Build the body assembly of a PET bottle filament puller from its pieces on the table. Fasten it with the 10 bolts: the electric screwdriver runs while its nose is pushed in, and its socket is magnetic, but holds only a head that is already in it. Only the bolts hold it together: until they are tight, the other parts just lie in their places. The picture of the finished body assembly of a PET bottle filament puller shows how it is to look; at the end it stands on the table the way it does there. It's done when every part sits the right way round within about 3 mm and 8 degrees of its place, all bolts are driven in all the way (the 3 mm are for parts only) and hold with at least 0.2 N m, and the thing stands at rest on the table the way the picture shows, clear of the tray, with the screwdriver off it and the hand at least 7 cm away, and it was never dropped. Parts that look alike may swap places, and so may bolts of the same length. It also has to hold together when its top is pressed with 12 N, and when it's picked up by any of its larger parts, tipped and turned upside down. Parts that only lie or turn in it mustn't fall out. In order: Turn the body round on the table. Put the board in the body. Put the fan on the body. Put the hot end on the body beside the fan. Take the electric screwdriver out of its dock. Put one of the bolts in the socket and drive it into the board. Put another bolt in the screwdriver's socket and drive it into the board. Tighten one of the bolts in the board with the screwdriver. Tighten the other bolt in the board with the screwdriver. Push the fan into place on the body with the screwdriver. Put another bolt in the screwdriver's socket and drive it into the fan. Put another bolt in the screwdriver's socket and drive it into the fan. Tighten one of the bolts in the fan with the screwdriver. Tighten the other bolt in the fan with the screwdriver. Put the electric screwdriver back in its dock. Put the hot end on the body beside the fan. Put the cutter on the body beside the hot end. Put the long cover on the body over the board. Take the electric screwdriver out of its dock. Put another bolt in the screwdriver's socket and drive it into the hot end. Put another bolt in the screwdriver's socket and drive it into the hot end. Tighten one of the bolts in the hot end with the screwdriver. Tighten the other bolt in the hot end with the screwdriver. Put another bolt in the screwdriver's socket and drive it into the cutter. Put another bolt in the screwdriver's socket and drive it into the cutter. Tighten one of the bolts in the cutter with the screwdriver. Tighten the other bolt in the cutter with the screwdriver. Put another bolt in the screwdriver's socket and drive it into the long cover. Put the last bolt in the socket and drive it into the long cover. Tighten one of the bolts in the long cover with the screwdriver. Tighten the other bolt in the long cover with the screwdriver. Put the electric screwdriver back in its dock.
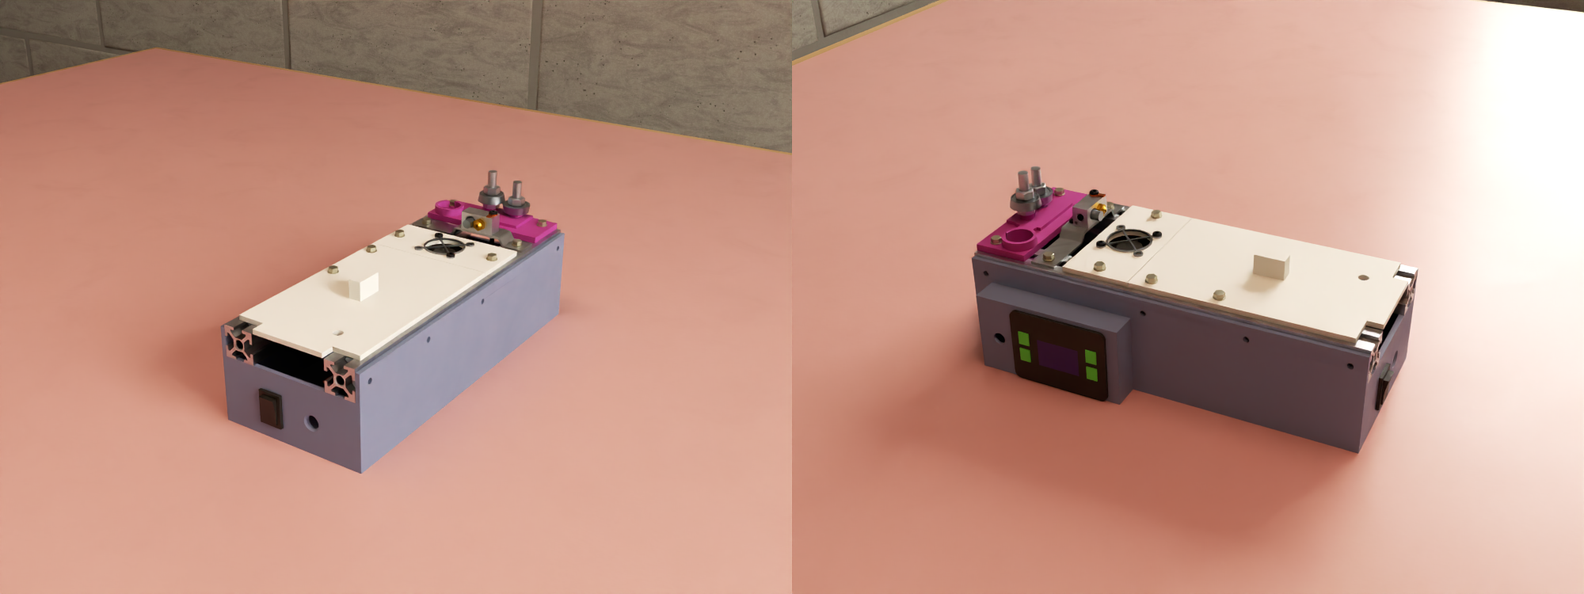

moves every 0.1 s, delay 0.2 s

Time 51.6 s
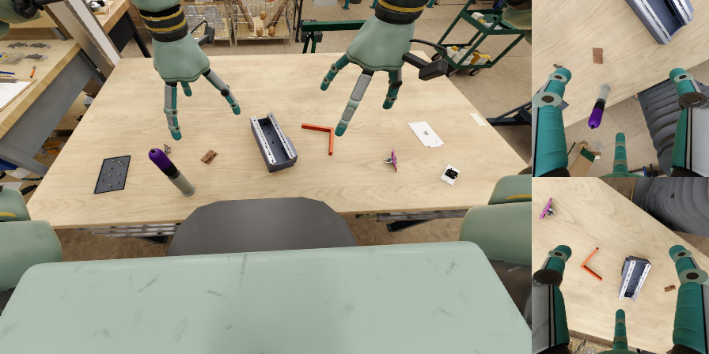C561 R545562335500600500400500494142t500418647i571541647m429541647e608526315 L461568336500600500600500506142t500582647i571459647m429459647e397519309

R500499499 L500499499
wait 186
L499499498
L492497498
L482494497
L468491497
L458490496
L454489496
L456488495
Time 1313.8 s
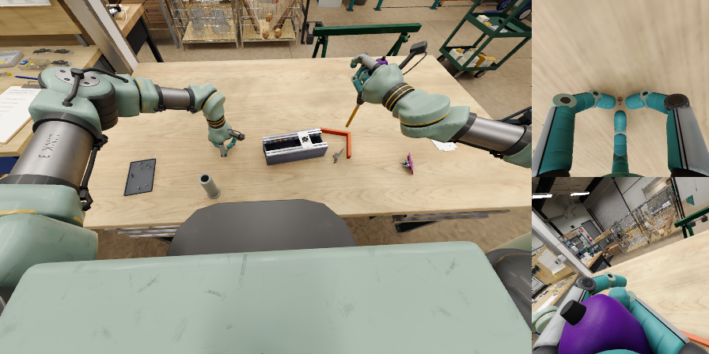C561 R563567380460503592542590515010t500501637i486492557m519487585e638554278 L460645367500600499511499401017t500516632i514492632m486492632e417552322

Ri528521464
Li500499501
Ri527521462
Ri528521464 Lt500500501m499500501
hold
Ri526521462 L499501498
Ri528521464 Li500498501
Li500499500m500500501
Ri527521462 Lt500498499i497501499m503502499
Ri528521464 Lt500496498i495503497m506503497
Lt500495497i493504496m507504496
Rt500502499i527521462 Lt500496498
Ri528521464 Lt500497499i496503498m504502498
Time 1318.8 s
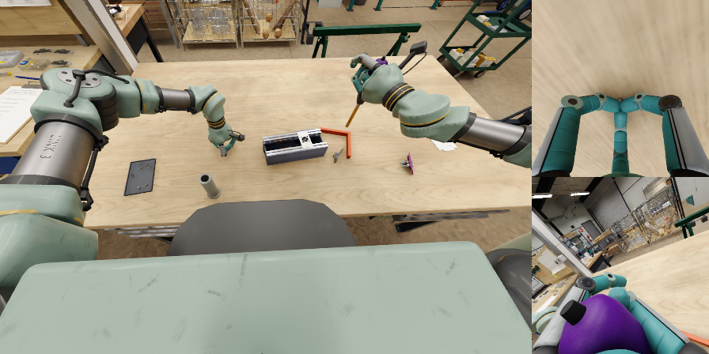C561 R563567380460503592542590515010t500501638i486492557m519487585e638554278 L460646367500600499511499401001t500509631i507496630m493496630e417552322

R466492500i527521462e486498527 L499473498502498496500i497501499
R456490501499498499500i528521464 L497465496503496492500e479480492
R445488501 L496463494507491483500t500498500
R440485502499498499500i527521462 L494463493510486473500i497502499m503501499
R437488502499498499500i528521464 L492467490511482466500
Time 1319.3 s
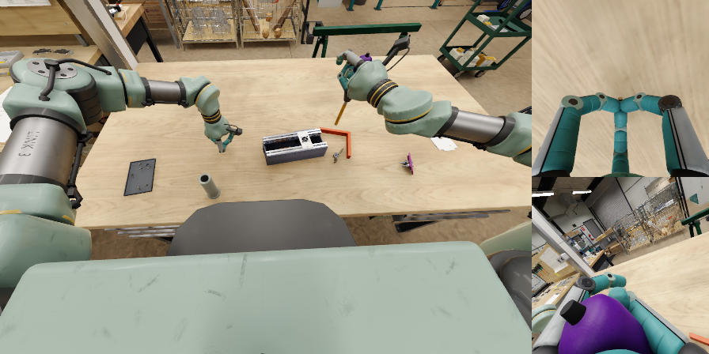C561 R551564381459503591542589516010t500501638i486492557m519487585e633554286 L460636366506600502514501401001t500509631i507496631m493496631e412547321

R437488503500498499500 L492466490511481462500t500498499i497502498
R438487504500498500500i527521462 L494465491509482460500
R439488504499498500500t500503498i528521464 L494467491508484459500
R440488504499498500500 L495467491506485458500
R441488503499498499500i527521462 L495468491504487458500m503502498
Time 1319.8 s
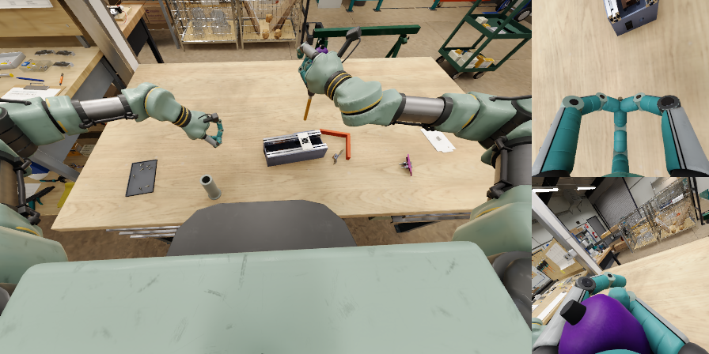C560 R519559384456503590541589518010t500501638i486492557m519487585e614552307 L455619364553581525542500409000t500508632i507496632m493496631e379550303

R443487503500498499500i528521464 L495470491503489458500
R444486502500497500500 L495472491502491458500
R444487502 L497472491501493458500i497502498
R443488503499498500500i526521462e447492522 L499472493501494458500
R442488503499498500500i528521464 L509477500501496466500
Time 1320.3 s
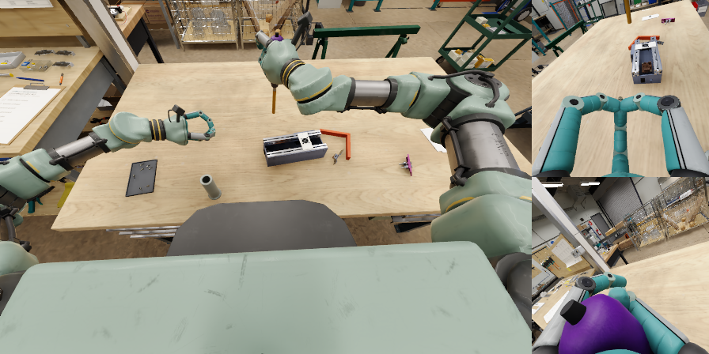C560 R492554386452503588541589519010t500501637i486492557m519487585e592552323 L454604361585533540549473417000t500508632i507496631m493496631e367569280

R441488503500497499500i526521462 L520485507501498477500e525549501
R442486504500497499500i528521464 L526491511t500497498i496503497m504502498e526535511
R444487504i526521462 L525496510500500495500i495503497m505503497
R448487503499498500500i528521464 L516498506t500496498i495503496
R454489501500498500500i526521462 L508498502t500497499i497502498m503501499
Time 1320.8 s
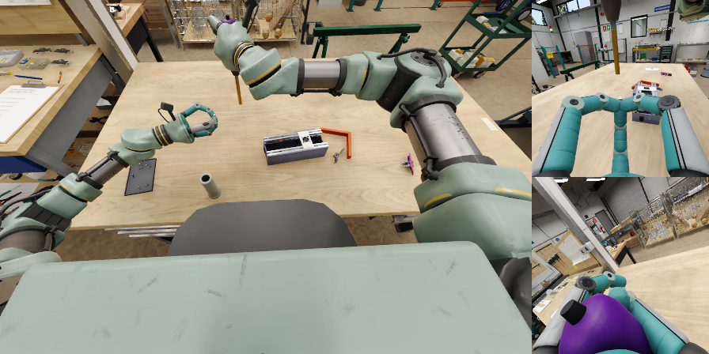C561 R466549388449503586541589521010t500501637i486492557m518487585e567548331 L466597362590498544539455419000t500508632i506496632m494497631e380594274

R464492500500498500500t500502499i528521464
R475494500i526521462 Lm503502498
R487496499t500502500i528521464 Li496502498m504502498
R496497499i526521462
Ri528521464
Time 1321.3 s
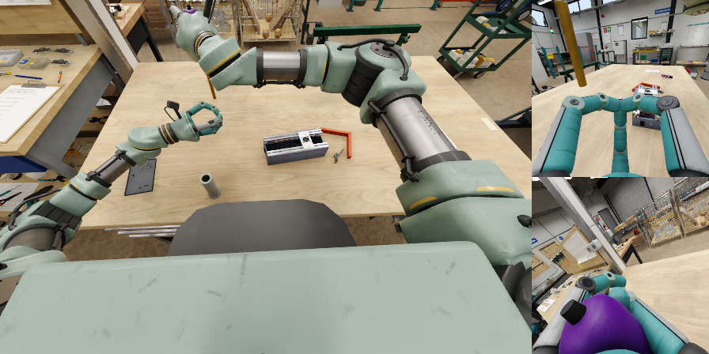C561 R451547389447503585540589522010t500500637i486492557m518487585e553546332 L468597363590497544538455419000t500507632i506496632m494496631e381595275

Ri526521462 Lt500497498
Ri528521464
Rt500502499i526521462
Ri528521464
Ri526521462
Ri528521464
Ri527521462
Ri528521464
Ri527521462
Ri528521464
Rt500503498i527521462
Ri528521464
Ri527521462
Ri528521464
Ri527521462
Rt500503499i528521464
Ri527521462
Ri528521464
Rt500502499i527521462
Ri528521464
Ri527521462
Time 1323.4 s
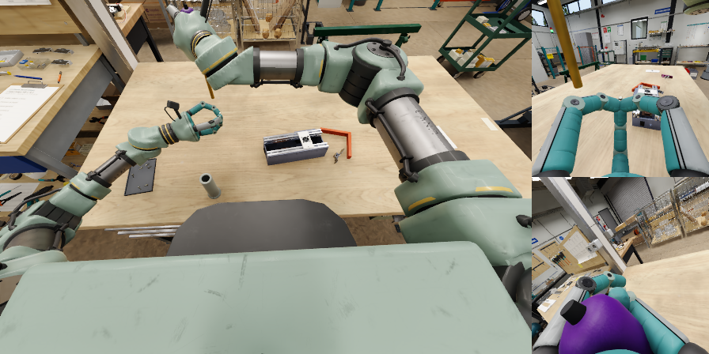C561 R450547389447503585540589522010t500499639i486492557m518487585e551546332 L468597363590498544538455419000t500507632i506496632m494496632e381595275

Ri528521464
Ri527521462
Ri528521464
Ri527521462
Ri528521464
Ri527521462
Ri528521464
Ri527520462
Ri528521464
Ri527520462
Ri528521464
Ri527520462
Ri528521464
Ri527521462
Ri528521464
Ri527521462
Ri528521464
Ri527521462
Ri528521464
Ri527521462
Ri528521464
Ri527520462
Ri528521464
Ri527520462
Ri528521464
Ri527521462
Ri528521464
Ri527521462
Ri528521464
Rt500502500i527521462
Ri528521464
Ri527521462
Rt500502499i528521464
Ri527520462
Ri528521464
Ri527520462
Ri528521464
Ri527521462
Ri528521464
Rt500503498i527521462
Ri528521464
Ri527520462
Ri528521464
Ri527520462
Ri528521464
Ri527520462
Ri528521464
Ri527521462
Ri528521464
R503498495i527521462
R508498487i528521464
R513499478i527520462
R517500470499499500500i528521464
R517502470i527520462
R513505478i528521464
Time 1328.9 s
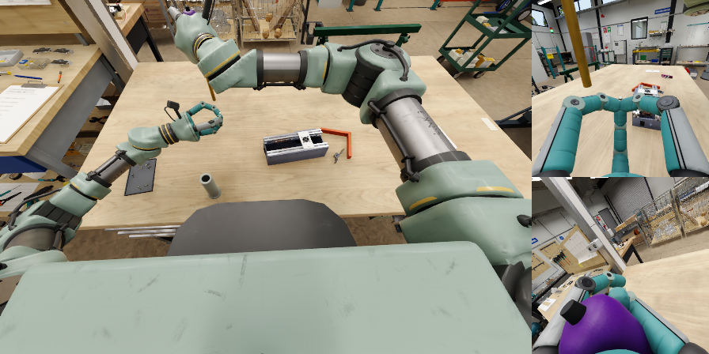C561 R452547386447503585540589522010t500500638i486492557m518487585e554547332 L468597363590498544538455419000t500507632i506496632m494496632e381595275

R507506487i527520462
R503504494i528521464
Ri527521462
Ri528521464
Ri527521462
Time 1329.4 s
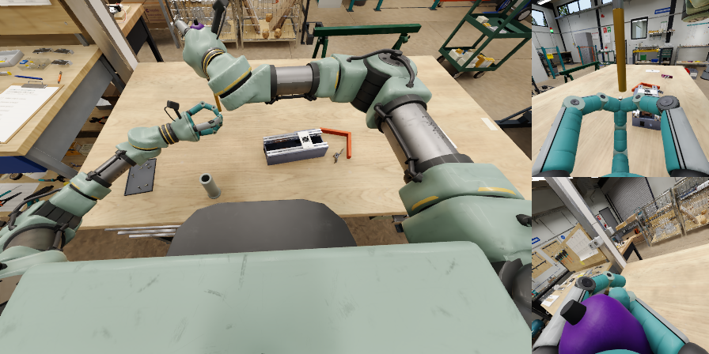C561 R456549377446503584539589522010t500500638i486492557m518487585e558550332 L467597363590498544538455419000t500507632i506496632m494496632e381595275

Ri528521464
Ri527520462
Ri528521464
Ri527520462
Rt500503499i528521464
Ri527520462
Ri528521464
Ri527520462
Ri528521464
Ri527521462
Ri528521464
Ri527521462
Ri528521464
Ri527521462
Ri528521464
Ri527520462
Ri528521464
Ri527520462
Ri528521464
Ri527520462
Rt500502499i528521464
Ri527521462
Ri528521464
Ri527521462
Ri528521464
R501498499i527521462
R500498499i528521464
R499499500i527520462
Ri528521464
Ri527520462 L501498499
Ri528521464
